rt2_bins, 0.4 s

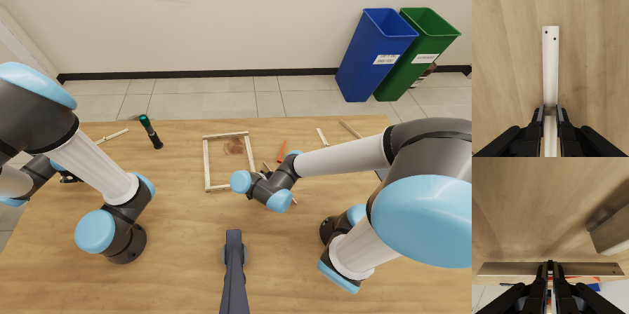R 276 -183 41, 31 -56 -77, 87 49 0, 7. L 346 681 33, 0 -1 -100, -99 15 0, 17. Camera -91 -2 850, 53 -2 -85, -3 -100 0

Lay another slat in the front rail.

0 134 116 131 220 178 139 255 128 128 128 128 128 128 255
